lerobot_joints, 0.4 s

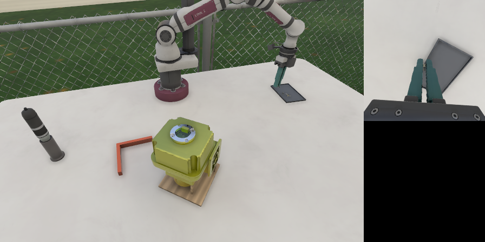R joints -75 57 68 -22 66 42, 140 484 47, 4 -5 -100, -30 95 -6, 6. Camera 866 -125 561, -74 15 -65, 22 97 -4
{"j1.pos": -75.2, "j2.pos": 57.2, "j3.pos": 68.2, "j4.pos": -22.1, "j5.pos": 66.5, "j6.pos": 41.5, "grip.pos": 7}

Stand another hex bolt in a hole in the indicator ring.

{"j1.pos": -70.1, "j2.pos": 50.1, "j3.pos": 77.8, "j4.pos": -35.1, "j5.pos": 71.6, "j6.pos": 27.8, "grip.pos": 0}
